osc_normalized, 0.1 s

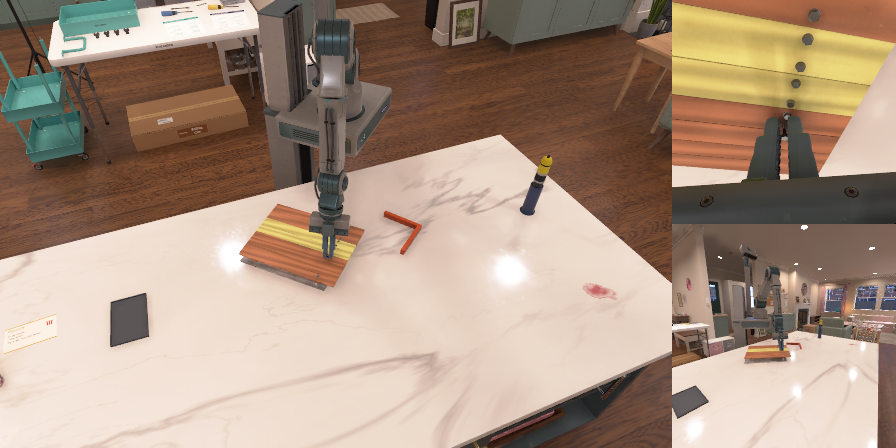R 233 -475 57, 8 -33 -94, 96 27 -2, 6. Base. Camera 631 -1258 1047, -30 64 -70, 91 42 -1

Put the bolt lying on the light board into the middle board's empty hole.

[0.000, 0.000, 0.008, 0.000, 0.000, 0.000, 1.00, 0.000, 0.000, 0.000]
